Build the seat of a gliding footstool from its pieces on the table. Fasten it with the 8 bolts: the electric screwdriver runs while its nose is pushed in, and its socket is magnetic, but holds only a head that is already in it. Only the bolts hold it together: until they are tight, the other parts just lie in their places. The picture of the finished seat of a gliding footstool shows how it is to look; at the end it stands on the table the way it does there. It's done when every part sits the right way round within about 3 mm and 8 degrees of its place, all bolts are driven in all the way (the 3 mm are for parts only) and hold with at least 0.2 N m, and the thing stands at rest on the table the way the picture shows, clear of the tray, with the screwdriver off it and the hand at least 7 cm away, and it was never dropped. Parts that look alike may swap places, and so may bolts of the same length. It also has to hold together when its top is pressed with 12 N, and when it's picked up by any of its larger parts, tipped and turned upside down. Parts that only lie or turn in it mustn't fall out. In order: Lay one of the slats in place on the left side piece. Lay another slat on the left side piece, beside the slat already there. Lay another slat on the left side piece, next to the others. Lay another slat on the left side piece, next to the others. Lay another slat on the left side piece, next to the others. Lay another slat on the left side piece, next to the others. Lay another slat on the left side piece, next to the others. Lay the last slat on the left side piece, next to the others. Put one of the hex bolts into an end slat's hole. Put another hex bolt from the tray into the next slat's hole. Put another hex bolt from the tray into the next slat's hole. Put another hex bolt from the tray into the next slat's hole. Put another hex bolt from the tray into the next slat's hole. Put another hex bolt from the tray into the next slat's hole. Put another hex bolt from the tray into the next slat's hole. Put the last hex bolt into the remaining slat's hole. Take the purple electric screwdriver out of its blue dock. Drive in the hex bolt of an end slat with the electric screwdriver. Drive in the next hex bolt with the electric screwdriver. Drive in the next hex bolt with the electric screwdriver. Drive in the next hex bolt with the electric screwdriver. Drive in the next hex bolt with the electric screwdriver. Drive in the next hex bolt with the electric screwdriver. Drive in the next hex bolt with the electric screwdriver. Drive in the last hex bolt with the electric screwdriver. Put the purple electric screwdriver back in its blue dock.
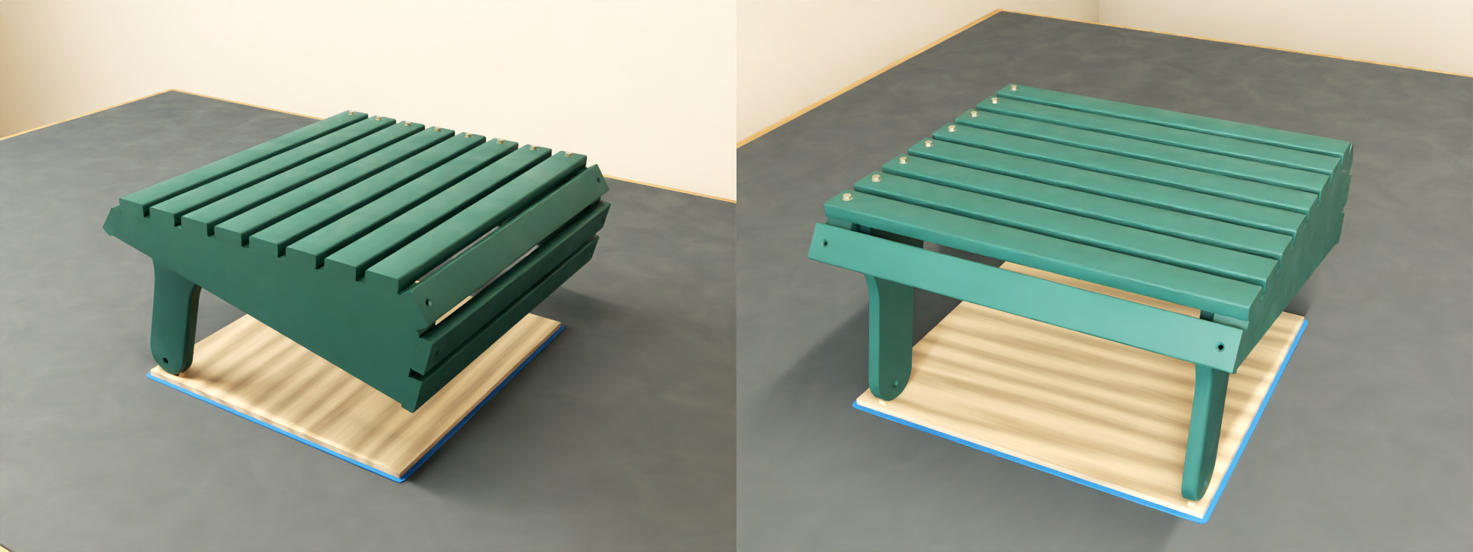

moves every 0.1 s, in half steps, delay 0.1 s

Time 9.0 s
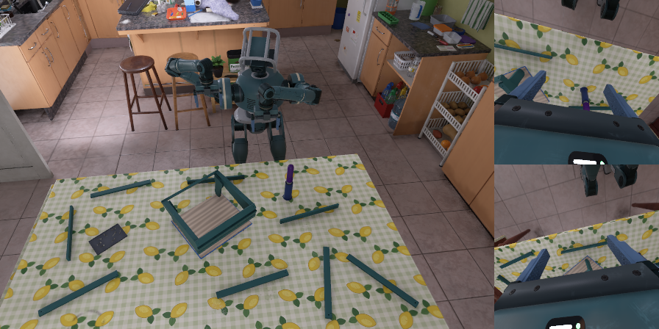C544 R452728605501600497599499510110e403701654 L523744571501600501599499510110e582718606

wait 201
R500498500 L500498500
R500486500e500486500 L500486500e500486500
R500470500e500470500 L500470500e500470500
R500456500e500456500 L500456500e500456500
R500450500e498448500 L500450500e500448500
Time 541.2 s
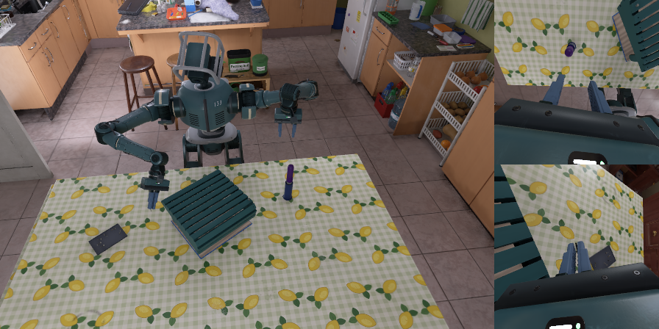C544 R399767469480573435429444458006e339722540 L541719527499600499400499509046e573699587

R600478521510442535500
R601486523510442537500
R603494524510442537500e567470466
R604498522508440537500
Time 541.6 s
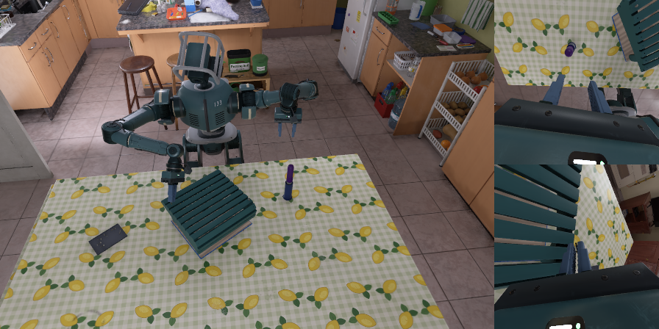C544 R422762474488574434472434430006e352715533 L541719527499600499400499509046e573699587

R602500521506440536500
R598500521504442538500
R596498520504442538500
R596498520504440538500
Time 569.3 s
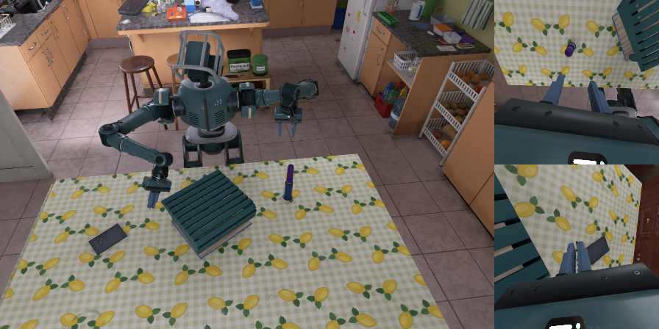C544 R398766469468579447432442456006e346720535 L541719527499600499400499509046e573698587

R590482521516440526500
R590492521514440528500
R587496522512442527500
R587494524512442527500
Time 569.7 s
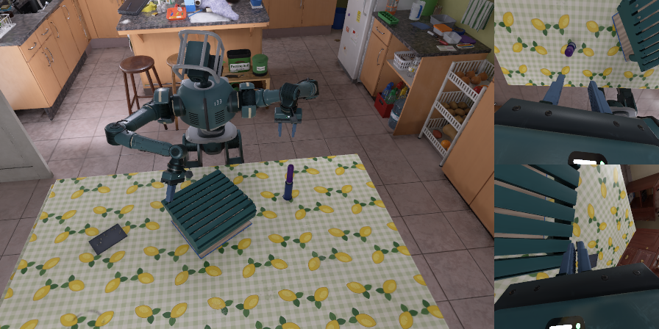C544 R419763475475579444472439426006e356715530 L541719527499600499400499509046e574698587

R586496526512440529500
R586496526509440531500
R584496528509442531500
R582496525509442531500
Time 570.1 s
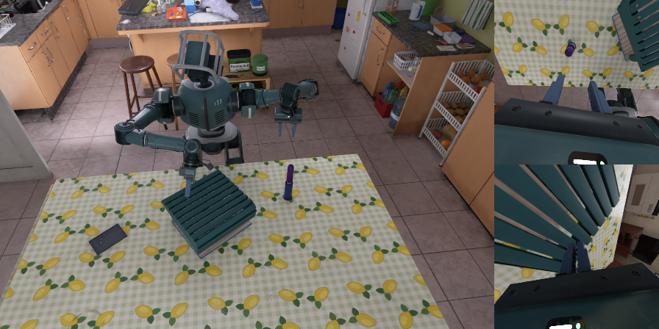C544 R438762481483579441521444420006e369711526 L541719527499600499400499509046e574698587

R583496521507442532500
R588496520507442532500
R589496523505442532500
R588496527505442534500
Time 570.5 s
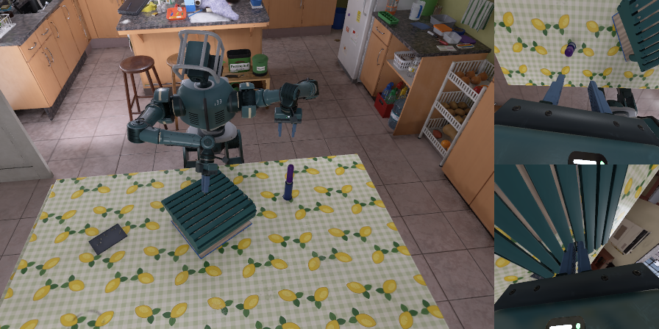C544 R457762487490579440566460436006e384707524 L541719527499600499400499509046e574698587

R587500524503442533500
R585502524503442533500
R581500523502444535500
R575498521500446535500
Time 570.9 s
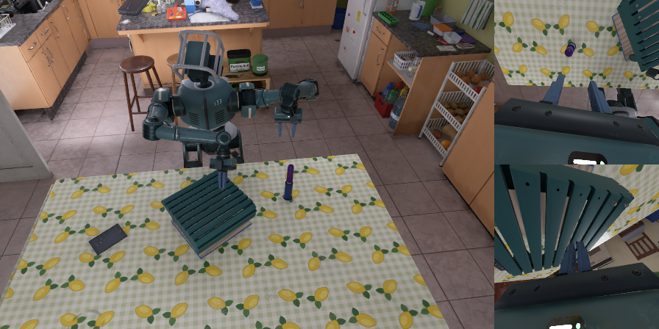C544 R475762493496578438594483472006e400705525 L541719527499600499400499509046e574698587

R571500521500446535500
R560506516500454529500
R541514509500472518500
R525524506500486508500
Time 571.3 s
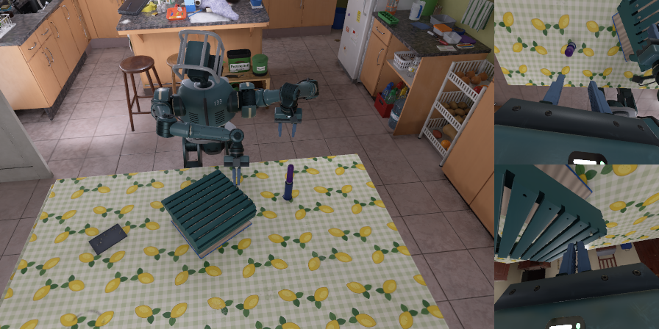C544 R488763497500578437600506507006e414704528 L541719527499600499400499509046e574698587

R512530503
R504526501
R500514500500500500500
hold
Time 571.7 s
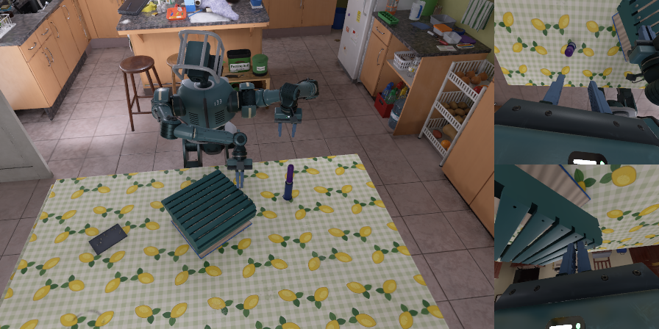C544 R491768498500578437599509511006e418707529 L541719527499600499400499509046e574698587

hold
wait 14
R500504502
R498510501
R498512501
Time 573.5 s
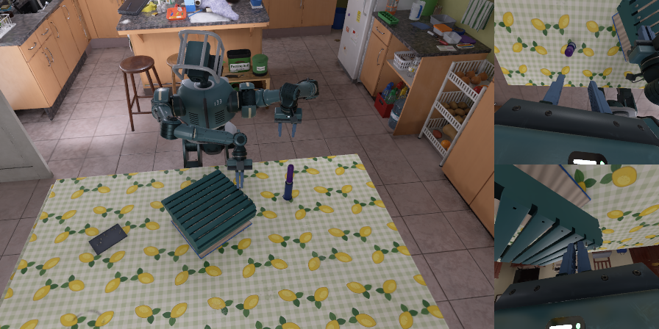C544 R491769498500578437599509511006e418707529 L541719527499600499400499509046e574698587

R498510501
R500508502
R500508500
R500500500500500500500
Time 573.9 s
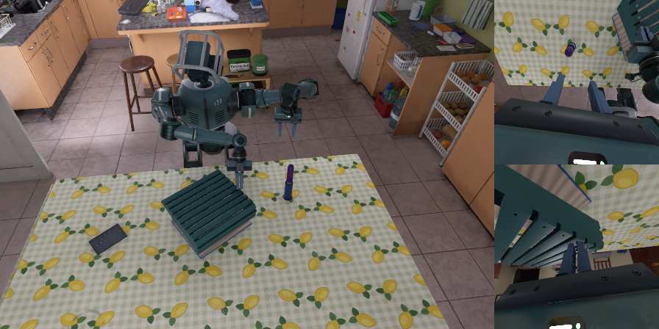C544 R490771498500578437599508511006e417708528 L541719527499600499400499509046e574698587

hold
hold
hold
hold
hold
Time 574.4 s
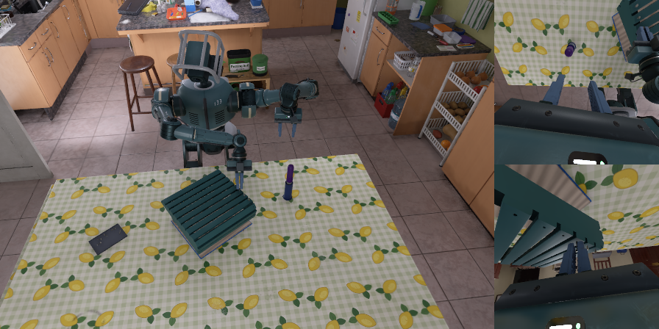C544 R490771498500578437599508511006e417708528 L541719527499600499400499509046e574698587

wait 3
R500502498500500502500
R502504499
hold
R501504502502498500500
R500502502
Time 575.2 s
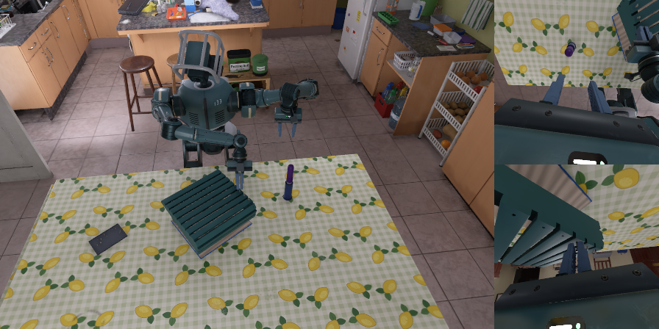C544 R490771498499578437599509511006e418708529 L541719527499600499400499509046e574698587

R500502502
R498504501
R498504500
R498504500
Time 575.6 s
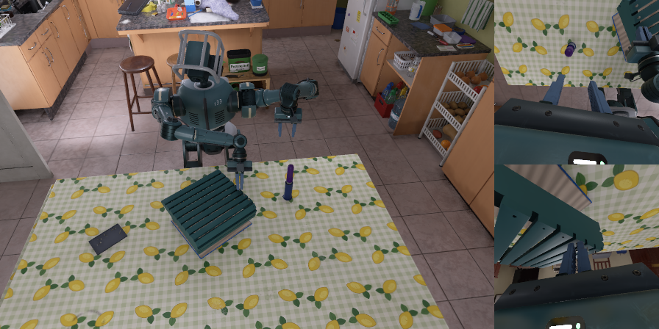C544 R490771498500578437599509512006e418708528 L541719527499600499400499509046e574698587

R499504498
R499504498
R500504498
hold
R500504500
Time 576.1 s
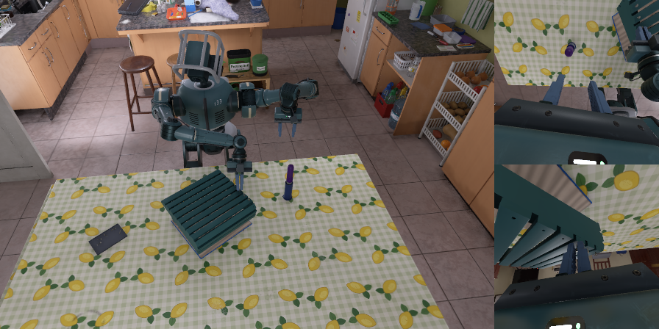C544 R490772498500578437599509512006e418709528 L541719527499600499400499509046e574698587

hold
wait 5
Re505488505
hold
hold
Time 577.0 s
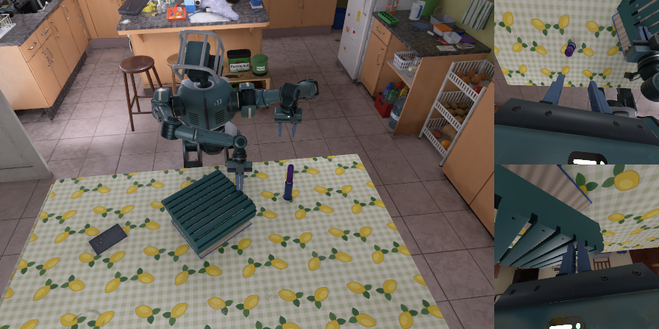C544 R490772498500578437599509512006e418708529 L541719527499600499400499509046e574698587

hold
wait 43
R500502500500500500515
R500502500500500500508
hold
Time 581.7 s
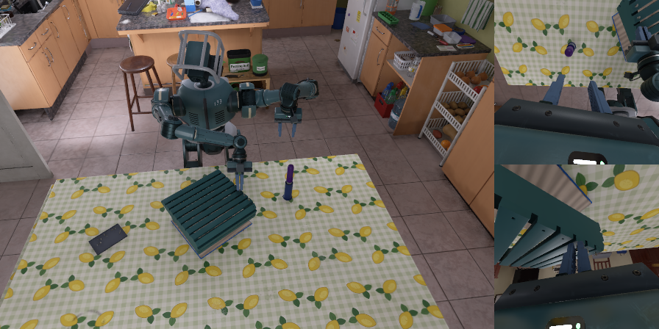C544 R490772498500578437599509511007e418707529 L541719527499600499400499509046e573698587

hold
R501500502
R502484511
R494468519502502499506
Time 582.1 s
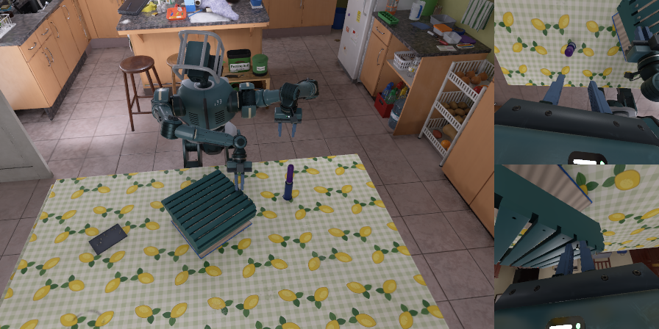C544 R490772498500578437599509511014e418707529 L541719527499600499400499509046e573698587

R463470516512512494500
R432486509523522489500
R414498501530528484500
R404502496533532481500
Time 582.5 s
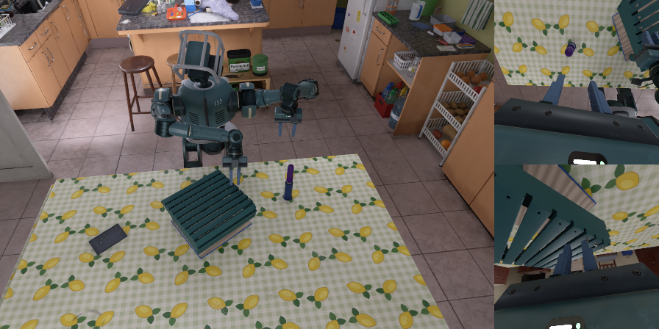C544 R483767501499583444600504504020e410704527 L541719527499600499400499509046e574698587

R397502493533534481500
R393502492533534483500
R396502497531534482500
R399502503531534481500
